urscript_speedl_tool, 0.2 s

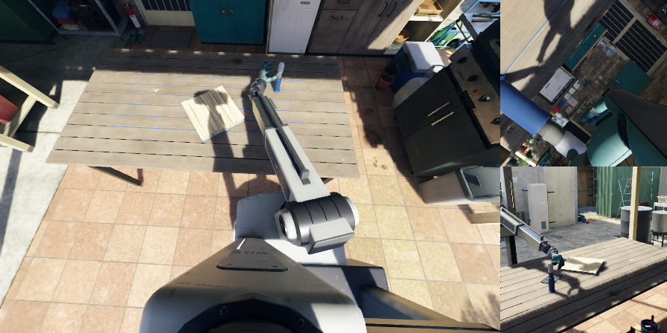R 148 725 893, 87 0 50, -50 0 87, 50, tips 16 21 121, 21 83 123, 4 88 123, -13 91 120, -28 91 104. Base. Camera 884, 0 93 36, 100 0 0

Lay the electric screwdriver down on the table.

speedl(in_tool([0.011, -0.006, 0.075, 0.00, 0.00, 0.00]), a=5)
rq_move(76)
set_thumb([-0.011, -0.151, 0.025])
set_index([0.002, 0.073, -0.003])
set_middle([0.000, 0.040, 0.002])
set_ring([0.000, 0.000, 0.000])
set_little([0.000, 0.000, 0.000])
set_base([0.000, 0.000, 0.00])
